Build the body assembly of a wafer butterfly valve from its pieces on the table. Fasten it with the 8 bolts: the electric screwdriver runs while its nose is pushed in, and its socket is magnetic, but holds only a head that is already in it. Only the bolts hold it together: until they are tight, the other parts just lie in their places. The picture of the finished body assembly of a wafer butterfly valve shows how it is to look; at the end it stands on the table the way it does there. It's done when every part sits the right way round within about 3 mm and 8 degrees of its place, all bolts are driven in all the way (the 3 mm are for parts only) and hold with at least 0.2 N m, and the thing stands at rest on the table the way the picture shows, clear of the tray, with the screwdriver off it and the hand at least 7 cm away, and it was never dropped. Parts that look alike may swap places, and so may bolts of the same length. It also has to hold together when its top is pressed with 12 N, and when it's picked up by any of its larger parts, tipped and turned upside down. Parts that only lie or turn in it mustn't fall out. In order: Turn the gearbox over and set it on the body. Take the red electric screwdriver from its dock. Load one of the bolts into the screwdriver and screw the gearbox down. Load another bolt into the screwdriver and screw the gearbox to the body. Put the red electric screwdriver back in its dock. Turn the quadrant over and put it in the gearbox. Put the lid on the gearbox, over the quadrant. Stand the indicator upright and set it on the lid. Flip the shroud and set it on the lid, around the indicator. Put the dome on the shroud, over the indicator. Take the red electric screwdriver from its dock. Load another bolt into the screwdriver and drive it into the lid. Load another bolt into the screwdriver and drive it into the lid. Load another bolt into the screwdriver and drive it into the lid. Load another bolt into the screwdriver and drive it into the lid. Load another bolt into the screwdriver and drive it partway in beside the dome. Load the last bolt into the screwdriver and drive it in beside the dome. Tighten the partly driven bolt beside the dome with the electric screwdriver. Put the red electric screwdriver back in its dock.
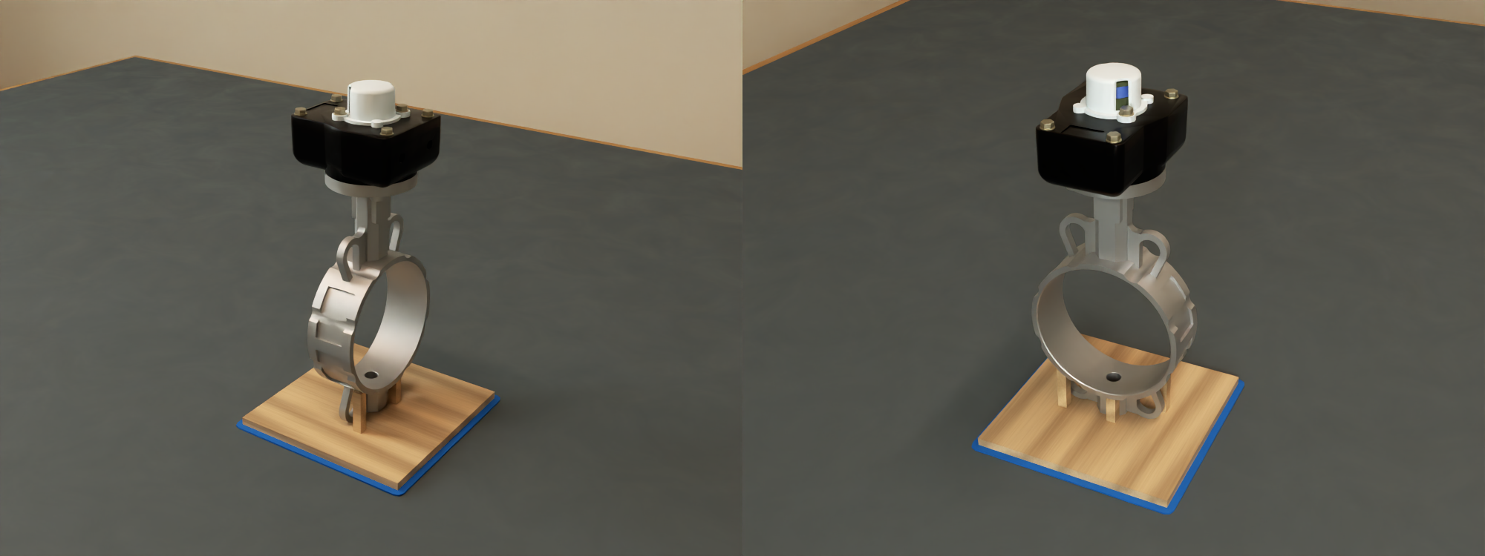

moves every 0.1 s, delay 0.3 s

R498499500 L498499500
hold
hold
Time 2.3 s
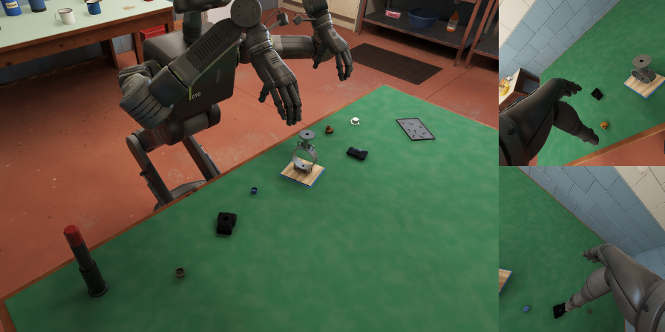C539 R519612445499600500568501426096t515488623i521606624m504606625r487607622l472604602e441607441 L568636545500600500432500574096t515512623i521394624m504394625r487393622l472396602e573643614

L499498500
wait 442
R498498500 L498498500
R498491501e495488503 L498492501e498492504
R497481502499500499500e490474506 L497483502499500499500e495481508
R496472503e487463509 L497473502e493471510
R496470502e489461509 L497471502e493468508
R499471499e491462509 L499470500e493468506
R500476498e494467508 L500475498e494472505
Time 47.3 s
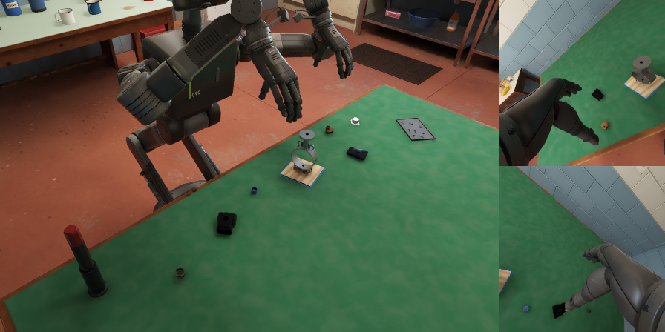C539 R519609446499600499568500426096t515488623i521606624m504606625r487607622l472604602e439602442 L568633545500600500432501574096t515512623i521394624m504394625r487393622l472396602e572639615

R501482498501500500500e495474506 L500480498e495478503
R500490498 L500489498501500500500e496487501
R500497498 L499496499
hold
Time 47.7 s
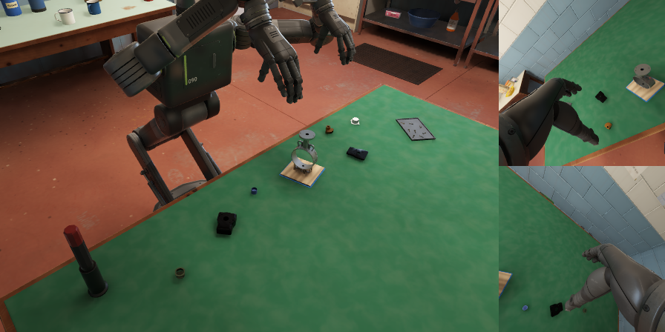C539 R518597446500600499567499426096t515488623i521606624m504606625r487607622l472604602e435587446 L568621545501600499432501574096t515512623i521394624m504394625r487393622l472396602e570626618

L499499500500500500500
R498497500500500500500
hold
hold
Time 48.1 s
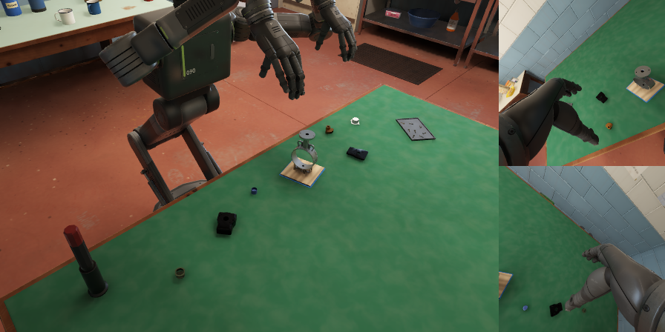C539 R519596445499600500568500426096t515488623i521606624m504606625r487607622l472604602e434583447 L568619545500600500432500574096t515512623i521394624m504394625r487393622l472396602e569623618

hold
Ri501500500r500487501l500497502 L498498500
Ri502500500m501500500r500460494l502476507
Rm502500500r502439468l506444494
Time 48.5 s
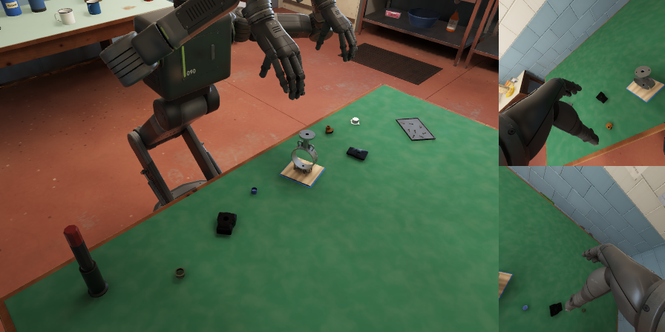C539 R519595445499600500568501426096t515488623i521606624m504606625r487607622l472604602e434583447 L569619545500600500432500574096t515512623i521394624m504394625r487393622l472396602e569623618

Ri502500500r503449451l507439465
Rr502475452l504461454
Rr501495474l502490464
Rl500501488
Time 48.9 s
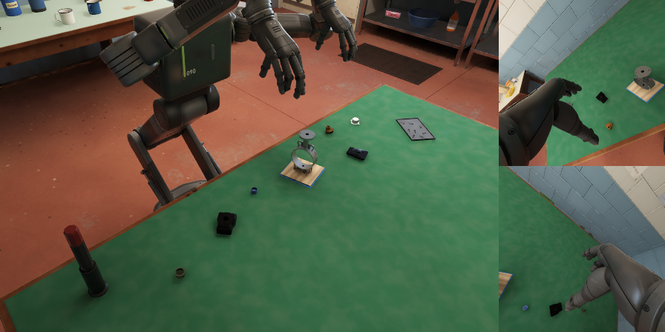C539 R519595445499600500568501426096t515488623i523605624m505606625r487565614l474577609e434583447 L569619545500600500432500574096t515512623i521394624m504394625r487393622l472396602e569623618

Rr500500498l501500497
Rr500500499l501500498
Li501500500r500507501l500501500
Li502500500m501500500r500533498l502518507
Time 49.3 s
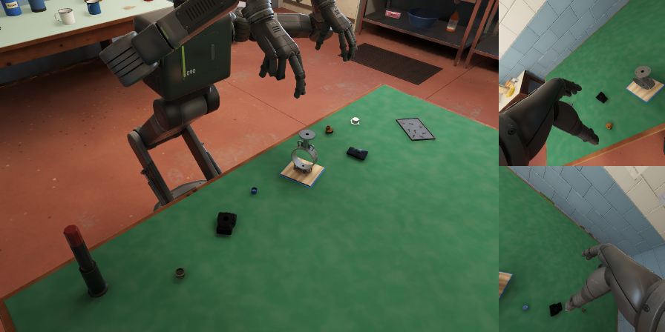C539 R519595445499600500568501426096t515488623i524605624m506606625r490540567l479538562e434583447 L569619545500600500432500574096t515512623i521394624m504394625r487393622l472396602e569623618

Lm502500500r502561474l505549500
Rl500501499 Li502500500r502555453l507563475
Lr504531452l505544455
Lr502506471l503516461
Lr500501488l501501482
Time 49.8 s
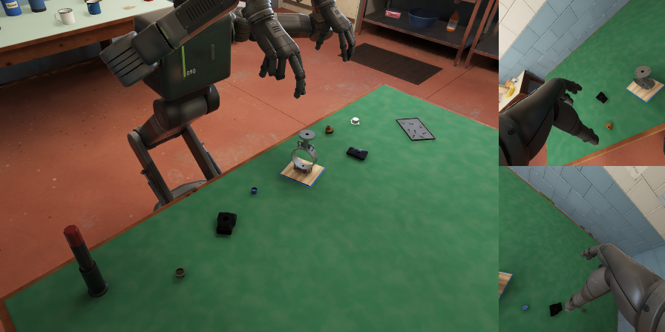C539 R519595445499600500568501426096t515488623i524605624m506606625r490540566l479538560e434583447 L569619545500600500432500574096t515512623i523395624m505394625r486429618l473417609e569623618

Lr500500494l501500493
Ll501500495
Ll501500498
Ll500500499
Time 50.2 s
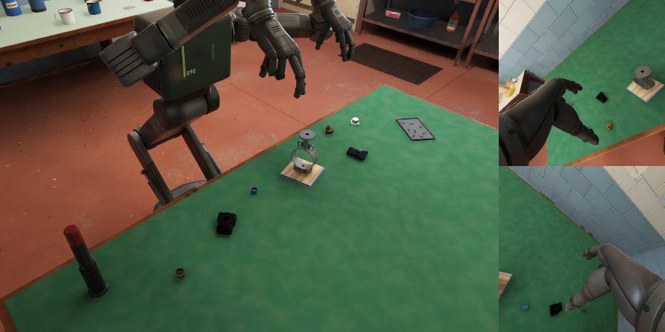C539 R519595445499600500568501426096t515488623i524605624m506606625r490540566l479539560e434583447 L569619545500600500432500574096t515512623i524395624m506394625r490459570l478461565e569623618

hold
Ll500499499
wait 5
R498500500t500502501i500495501m500498500
R495505499505499497500t500507501i500489501m500492500
R492513497512498494500t500511501i500486501m500488500
R488522494521498491500t500512501i500490500m500488500
